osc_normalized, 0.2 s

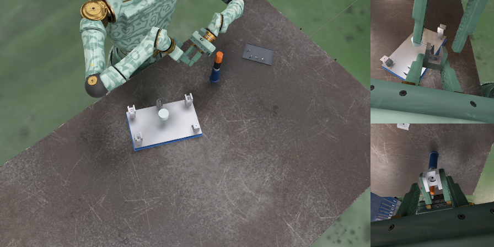R 401 -33 273, 20 50 -84, -98 5 -20, 48. L 409 -11 236, 5 -86 -50, -98 5 -19, 31. Base. Camera 1129 -754 1795, -29 31 -90, 65 76 6

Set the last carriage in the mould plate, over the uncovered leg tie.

[0.009, 0.030, -0.049, 0.001, 0.001, -0.013, 0.13, 0.000, 0.000, 0.000, 0.000, 0.000, 0.000, 0.63, 0.000, 0.000, 0.000]
